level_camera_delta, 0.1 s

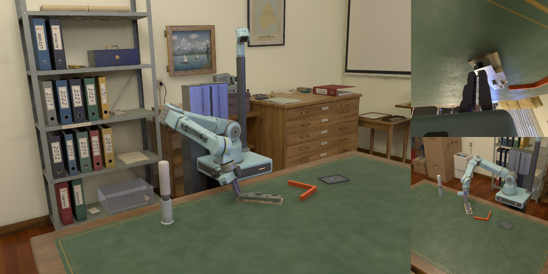R 107 565 1369, 33 93 -16, 48 -2 88, 6. Base. Camera 608, -1 24 97, 100 4 0

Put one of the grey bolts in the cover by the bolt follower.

R500503500500500500497
